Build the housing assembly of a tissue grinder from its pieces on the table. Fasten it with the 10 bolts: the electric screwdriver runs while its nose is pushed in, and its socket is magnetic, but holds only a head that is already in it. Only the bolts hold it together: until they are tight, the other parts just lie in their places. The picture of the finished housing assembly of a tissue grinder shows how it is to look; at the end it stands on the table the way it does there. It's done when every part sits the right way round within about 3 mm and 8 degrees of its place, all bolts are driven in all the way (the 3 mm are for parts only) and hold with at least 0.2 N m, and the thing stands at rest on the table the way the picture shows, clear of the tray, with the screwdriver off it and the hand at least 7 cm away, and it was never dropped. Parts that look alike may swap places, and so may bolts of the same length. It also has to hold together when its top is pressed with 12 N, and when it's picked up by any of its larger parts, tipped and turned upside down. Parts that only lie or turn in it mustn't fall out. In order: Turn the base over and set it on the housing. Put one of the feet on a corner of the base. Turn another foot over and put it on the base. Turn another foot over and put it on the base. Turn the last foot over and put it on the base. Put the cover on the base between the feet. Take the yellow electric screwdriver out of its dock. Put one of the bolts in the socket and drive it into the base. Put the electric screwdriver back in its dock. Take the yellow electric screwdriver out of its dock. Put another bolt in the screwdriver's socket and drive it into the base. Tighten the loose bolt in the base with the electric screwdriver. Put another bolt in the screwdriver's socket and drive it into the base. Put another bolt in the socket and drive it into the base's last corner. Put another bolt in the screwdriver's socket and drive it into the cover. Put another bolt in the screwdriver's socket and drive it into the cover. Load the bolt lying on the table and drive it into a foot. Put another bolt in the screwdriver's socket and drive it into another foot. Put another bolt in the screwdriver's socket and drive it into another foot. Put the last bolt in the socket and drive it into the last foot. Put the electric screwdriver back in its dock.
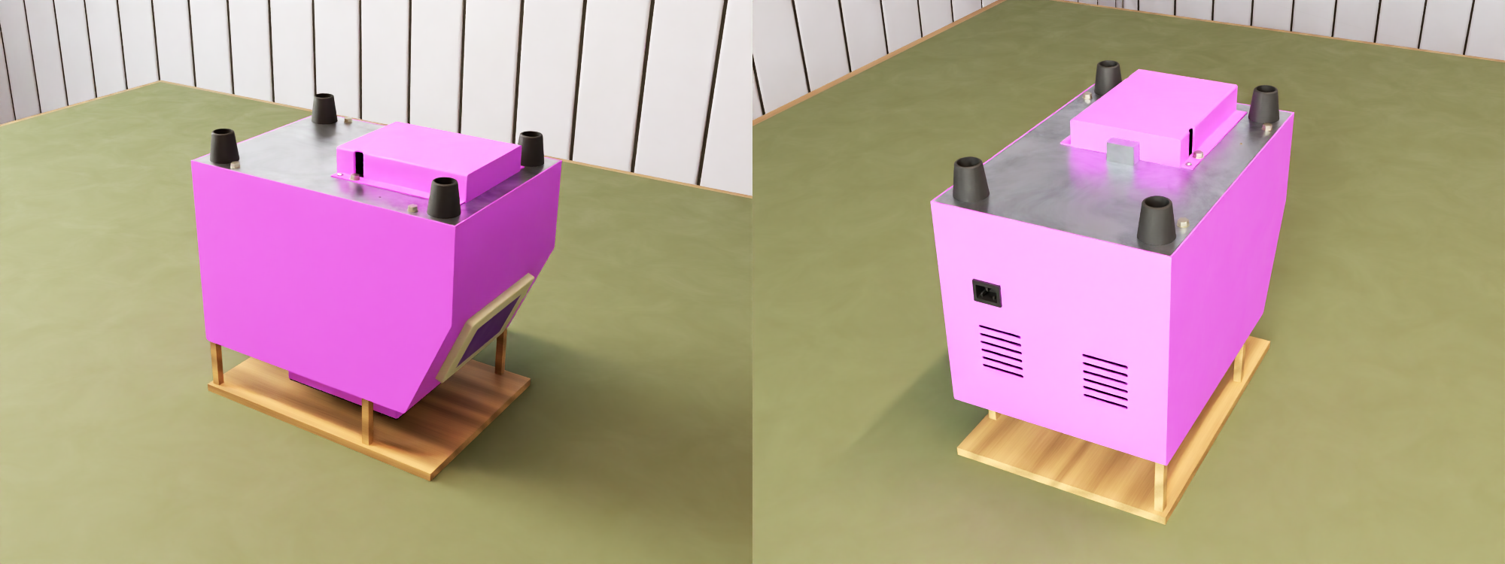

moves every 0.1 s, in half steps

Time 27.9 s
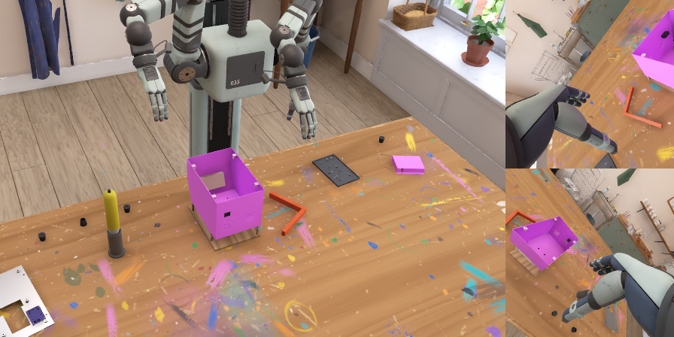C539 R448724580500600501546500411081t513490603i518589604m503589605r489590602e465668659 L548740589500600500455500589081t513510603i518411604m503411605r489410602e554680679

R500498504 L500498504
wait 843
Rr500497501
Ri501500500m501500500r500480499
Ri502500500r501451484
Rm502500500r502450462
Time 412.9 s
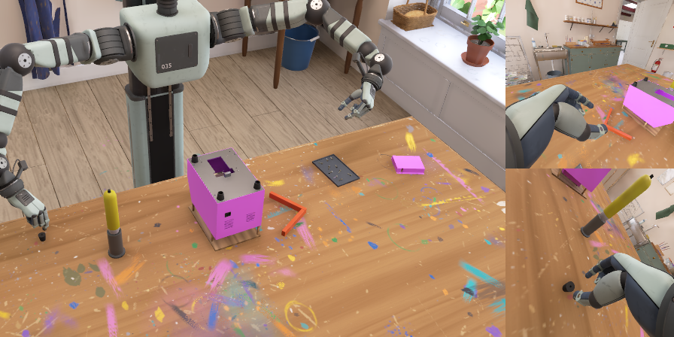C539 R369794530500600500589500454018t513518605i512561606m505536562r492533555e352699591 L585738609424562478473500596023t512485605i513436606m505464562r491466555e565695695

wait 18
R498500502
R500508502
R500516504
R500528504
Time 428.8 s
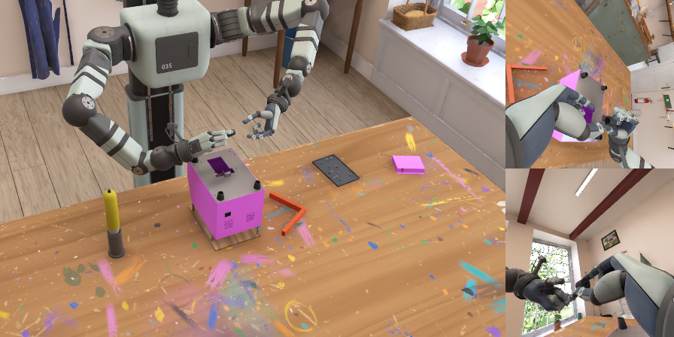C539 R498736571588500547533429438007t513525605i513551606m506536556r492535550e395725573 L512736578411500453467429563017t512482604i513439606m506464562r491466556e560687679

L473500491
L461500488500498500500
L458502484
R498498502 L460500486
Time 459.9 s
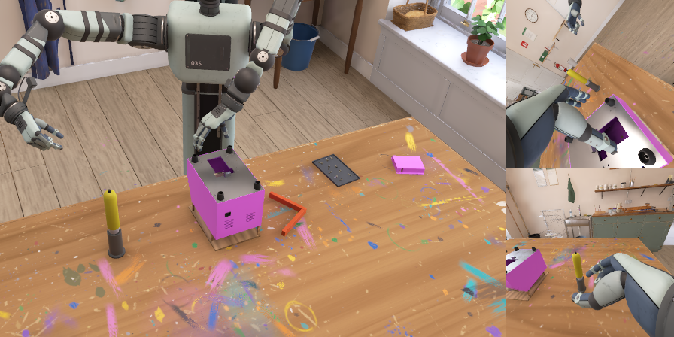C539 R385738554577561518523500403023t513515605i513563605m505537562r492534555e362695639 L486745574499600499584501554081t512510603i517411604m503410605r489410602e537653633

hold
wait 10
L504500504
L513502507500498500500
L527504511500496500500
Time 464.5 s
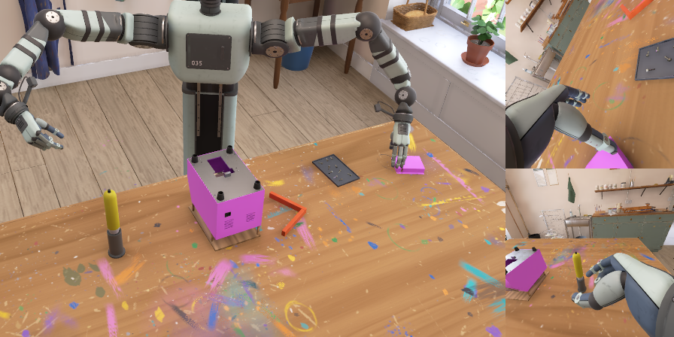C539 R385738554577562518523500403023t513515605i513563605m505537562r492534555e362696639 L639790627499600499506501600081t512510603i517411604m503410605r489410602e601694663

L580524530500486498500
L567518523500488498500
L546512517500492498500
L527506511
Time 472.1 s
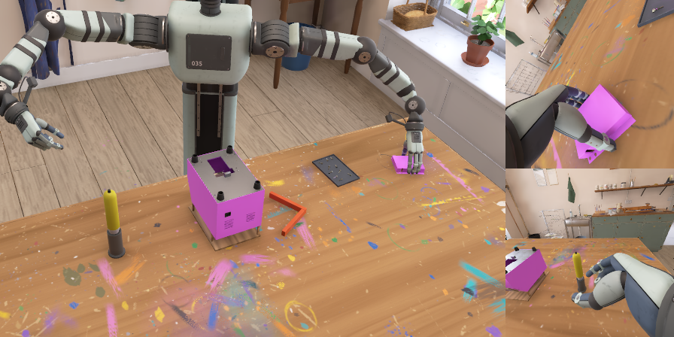C539 R385738554577562518523500403023t513515605i513563605m505537562r492534555e362696639 L656806639500600499495501600078t512507604i517417605m504415605r489415602e605719676

Lt500494500i500505500m500505500r500504500
Lt500495500i500499500m500505500r500504500
Lt500495501i500502500m500501500r500505500
Lt500489502i500505501m500502500r500502500
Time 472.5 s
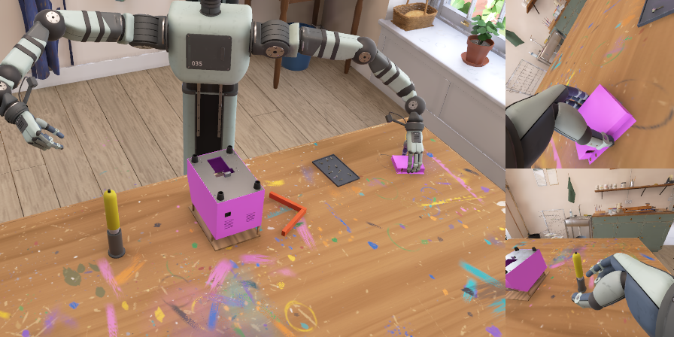C539 R385738554577562518523500403023t513515605i513563605m505537562r492534555e362696639 L656806639500600499495501600071t513503604i517419605m504420605r489421602e605719676

Lt500484501i500508501m500504500
Lt500484501
Li500508501m500505500r500502500
hold
hold
hold
Lt499485501
hold
hold
Lr501503500
hold
hold
hold
hold
hold
hold
hold
hold
hold
Lr500503500
hold
hold
hold
hold
hold
Lt499485501
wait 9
Lt498486500
hold
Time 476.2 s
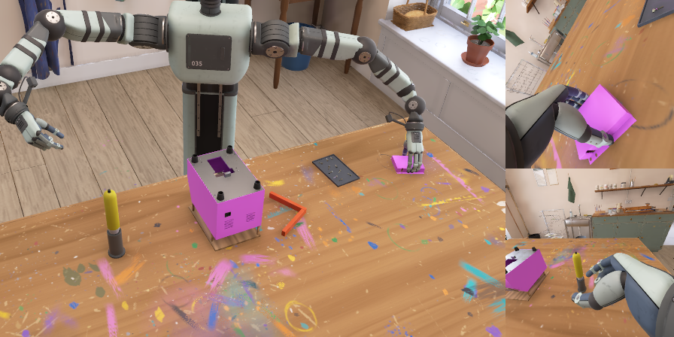C539 R385738554577562518523500403023t513515605i513563605m505537562r492534555e362696639 L656806639500600499495501600068t513501605i517420606m503420605r490421602e605719676

Lm501505500
Lt499486501i500507501
Lt500485501
hold
hold
hold
hold
Lt501485501
Lm500505500
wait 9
Lr500504501
hold
Lr500503501
Lt501485501r500502500
hold
hold
hold
hold
hold
hold
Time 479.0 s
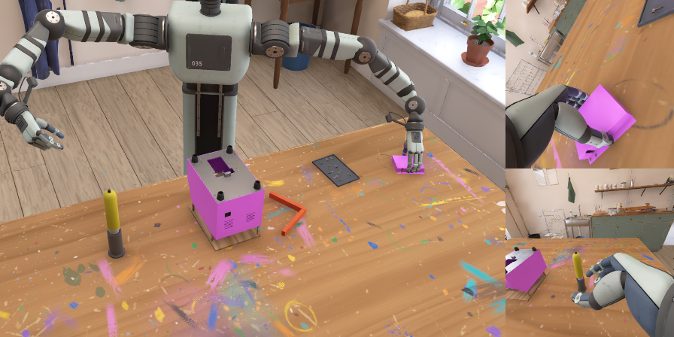C539 R385738554577562518523500403023t513515605i513563605m505537562r492534555e362696639 L656806639500600499495501600068t513501605i517421606m504420605r489420602e605719676

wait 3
L498496502
L498492500
L498482500r500503500
L498466500
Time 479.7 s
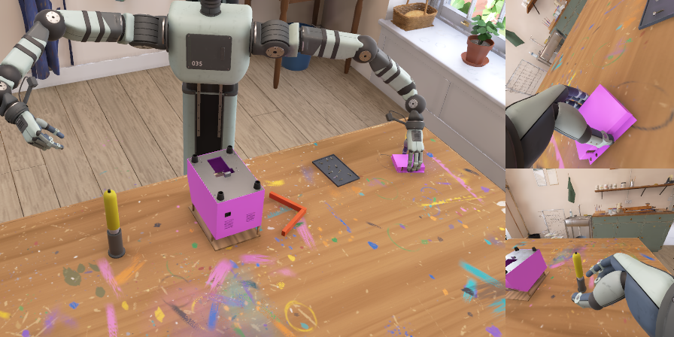C539 R385738554577562518523500403023t513515605i513563605m505537562r492534555e362696639 L656804639500600499495501600068t513501605i517420606m504420605r489421602e605718676

L490452497500502500500
L473444493500506500500
L454444485500508500500
L437450475500512500500t499486501
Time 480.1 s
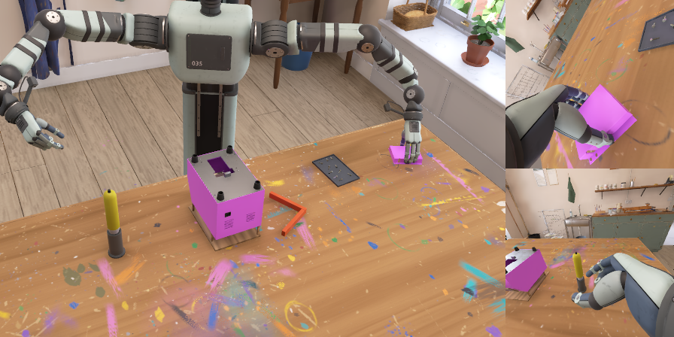C539 R385738554577562518523500403023t513515605i513563605m505537562r492534555e362696639 L649793636500600499499501600068t513501605i517420606m504420605r489421602e604705669

L422458468500516500500
L414464465500518500500
L412466465500518500500i500506500
L410466463500518502500
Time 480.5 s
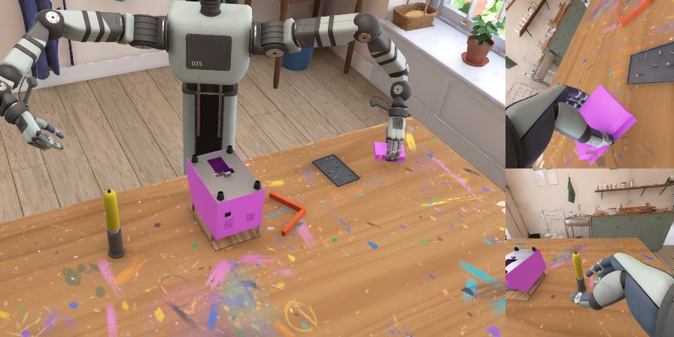C539 R385738554577562518523500403023t513515605i513563605m505537562r492534555e362696639 L631785628501600499512501599068t513501605i518421606m504421605r489421602e598689656

L410466463500518502500
L408466464500518500500
L410468463500518500500
L410468463500518502500
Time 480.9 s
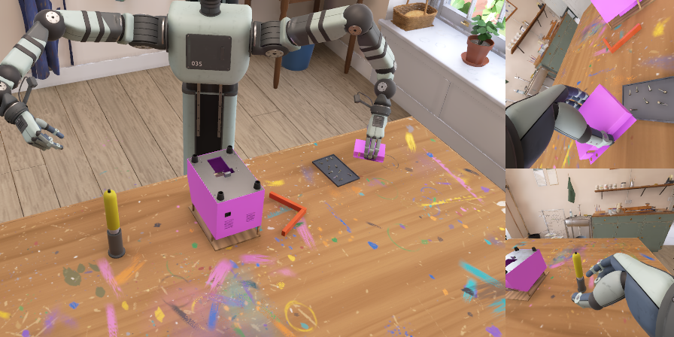C539 R385738554577562518523500403023t513515605i513563605m505537562r492534555e362696639 L611779620500600499526501597068t513501605i518421605m504421605r489421602e589678645

L410468463500518502500
L410468463500520502500
L410468463500520500500
L410468463500518500500
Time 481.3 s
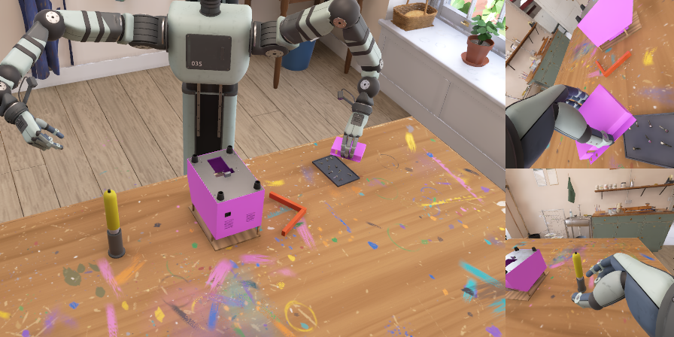C539 R385738554577562518523500403023t513515605i513563605m505537562r492534555e362696639 L591772611500600500539500592068t513501605i518421605m504421605r489421602e576670637

L412468465500516500500t499486501
L412468465500518502500
L412468465498518502500r501503501
L412468465498518500500
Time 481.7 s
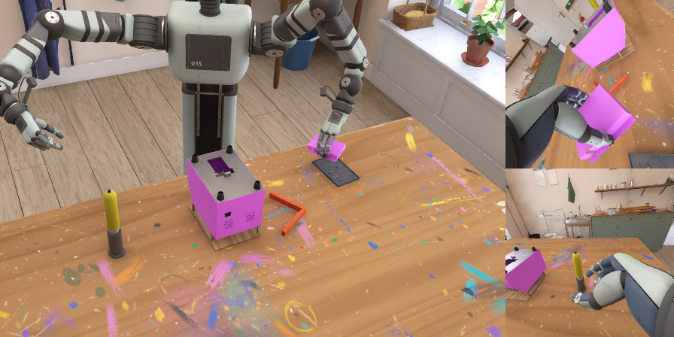C539 R385738554577562518523500403023t513515605i513563605m505537562r492534555e362696639 L572766603500600499551501586068t513501605i518421605m504421605r490421603e561662632

L412466463500518500500
L412466463500518500500r500502500
L412468463500518502500r500501500
L412468463500518502500
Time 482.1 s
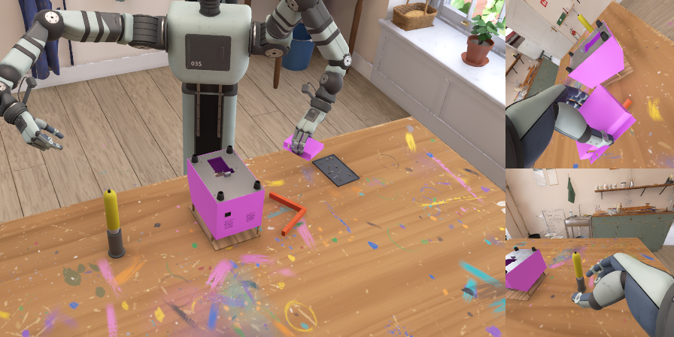C539 R385738554577561518523500403023t513515605i513563605m505537562r492534555e362696639 L554759596500600500561500580068t513501605i518421605m504421605r490420603e544657630

L412468463500518500500r500502500
L412466463498518500500
L412468465498518502500
L414470465500518502500
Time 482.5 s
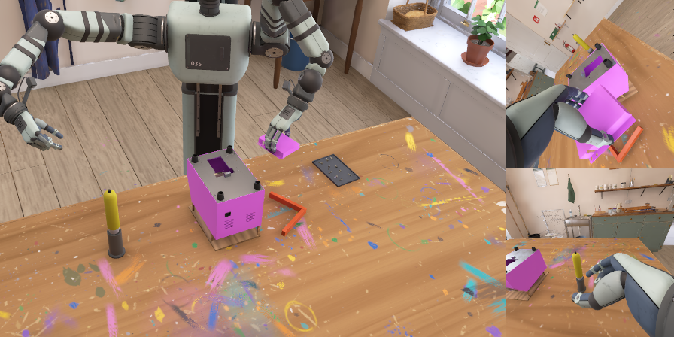C539 R385738554577561518523500403023t513515605i513563605m505537562r492534555e362696639 L532752587500600500572500569068t513501605i518421605m504421605r490420603e529654632

L414474463500518500500
L412478465500518500500e458500505
L410484465500518502500e487496505
L410490463498520502500e500498500
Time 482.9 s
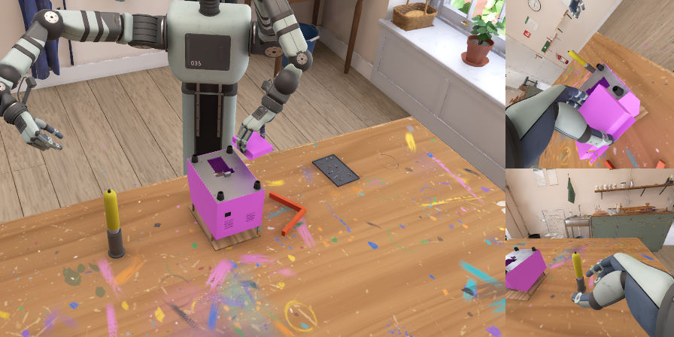C539 R385738554577561518523500403023t513515605i513563605m505537562r492534555e362695639 L512748578500600501581500559068t513501605i518421605m504421605r490420603e520653634

L414494463498518500500e499508492
L416500465498518500500e494514483
L425508472498514500500e499518476
L444514480500510500500
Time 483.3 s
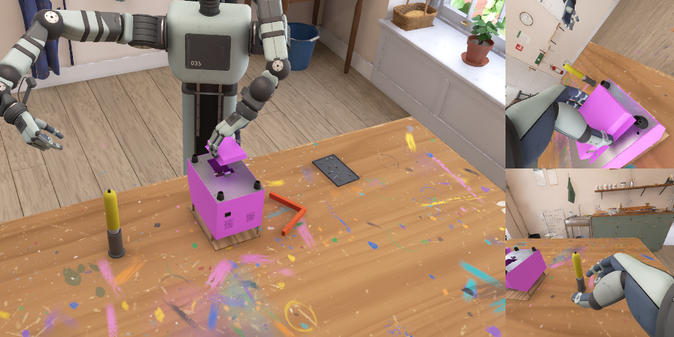C539 R385738554577561518523500403023t513515605i513563605m505537562r492534555e362695639 L495749571500600500587500548068t513501605i518421605m504421605r490420603e519655631

L466514488500508500500
L485514494
L496510498i500507501
L500504502498500502500
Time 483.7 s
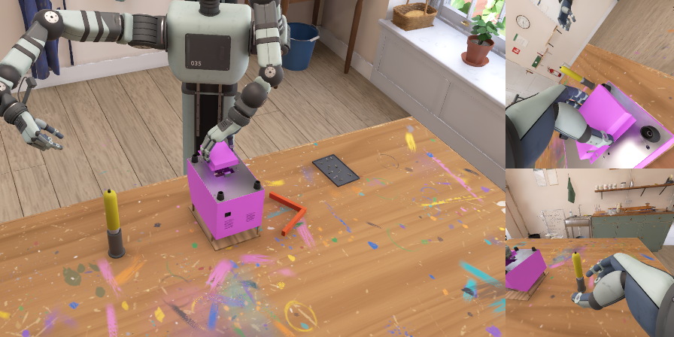C539 R385738554577561518523500403023t513515605i513563605m505537562r492534555e362695639 L491752569500600500589500546068t513501605i518421605m504421605r490420603e518658628

hold
Lm499504500
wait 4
Lm500505500
hold
hold
Li499507501
hold
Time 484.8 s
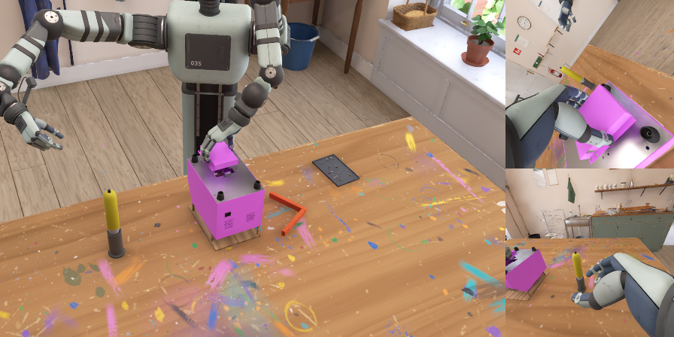C539 R385738554577561518523500403023t513515605i513563605m505537562r492534555e362695639 L491752569499600500589501546068t513501605i517421606m503421605r490420603e518658628

hold
hold
hold
hold
hold
hold
Lm501504500
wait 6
Lt499487500i500507500
hold
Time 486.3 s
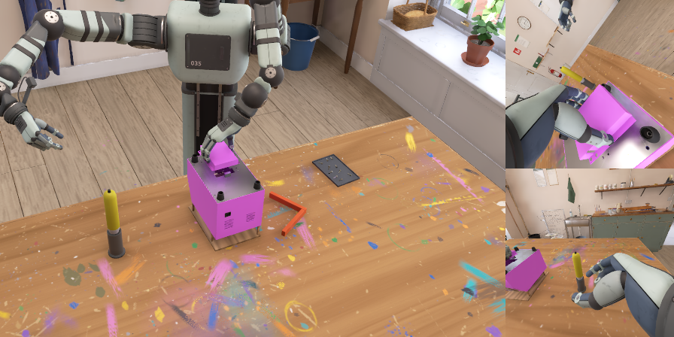C539 R385738554577561518523500403023t513515605i513563605m505537562r492534555e362695639 L491752569499600500589501546068t512501605i517421606m504420605r490421603e518658628

hold
Lt499486501i500506501
hold
hold
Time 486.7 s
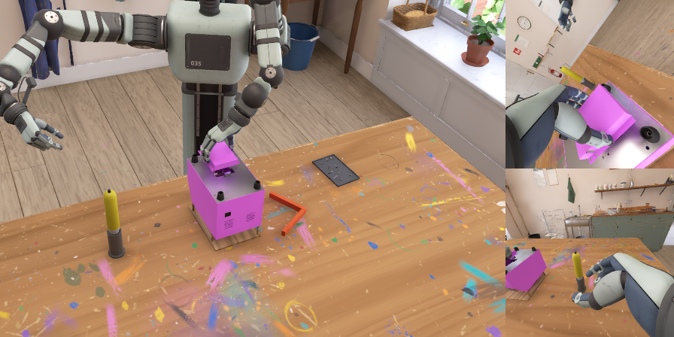C539 R385738554577561518523500403023t513515605i513563605m505537562r492534555e362695639 L491752569499600500589501546068t512501605i517421605m504420605r490420602e518658628

Lt500487501m500505500
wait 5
Lt501486501
hold
hold
